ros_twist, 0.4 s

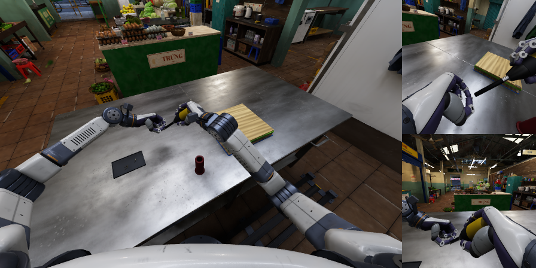R 557 91 227, 23 71 -66, 91 9 41, 27, tips 15 23 124, 23 65 125, 5 66 125, -10 43 56, -22 42 51. L 588 181 121, -24 -70 -67, -96 28 5, 0, tips 18 -40 106, 19 -53 108, 7 -45 64, -10 -43 57, -22 -41 52. Base. Head 0 48. Camera 129 0 599, 67 0 -74, 0 -100 0

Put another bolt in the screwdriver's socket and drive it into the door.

right_twist: {linear: {x: -0.004, y: -0.013, z: 0.013}, angular: {x: 0.00, y: 0.00, z: 0.00}}
right_gripper: {position: 0.012}
right_thumb: {thumb_x: 0.000, thumb_y: 0.000, thumb_z: 0.000}
right_index: {index_x: 0.000, index_y: 0.000, index_z: 0.000}
right_middle: {middle_x: 0.000, middle_y: 0.000, middle_z: 0.000}
right_ring: {ring_x: 0.000, ring_y: 0.000, ring_z: 0.000}
right_little: {little_x: 0.000, little_y: 0.000, little_z: 0.000}
left_twist: {linear: {x: -0.038, y: 0.102, z: -0.055}, angular: {x: 0.31, y: -0.12, z: 0.00}}
left_gripper: {position: 0.000}
left_thumb: {thumb_x: 0.000, thumb_y: 0.000, thumb_z: 0.000}
left_index: {index_x: 0.000, index_y: 0.000, index_z: 0.000}
left_middle: {middle_x: 0.000, middle_y: 0.000, middle_z: 0.000}
left_ring: {ring_x: 0.000, ring_y: 0.000, ring_z: 0.000}
left_little: {little_x: 0.000, little_y: 0.000, little_z: 0.000}
cmd_vel: {linear: {x: 0.000, y: 0.000}, angular: {z: 0.000}}
head: {pan: 0.00, tilt: 0.00}
